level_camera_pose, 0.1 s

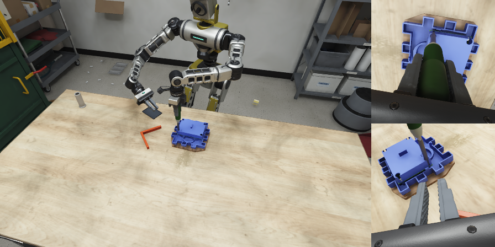R -181 835 957, 68 44 -59, -66 0 -76, 14. L -44 779 865, 1 100 0, 35 0 93, 30. Base. Camera 983, 0 71 71, 100 0 0
R455709489568544441434500424014 L489695466501600500535500593030 B500500500

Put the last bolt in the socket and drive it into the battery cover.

L489697466501600500536500593000
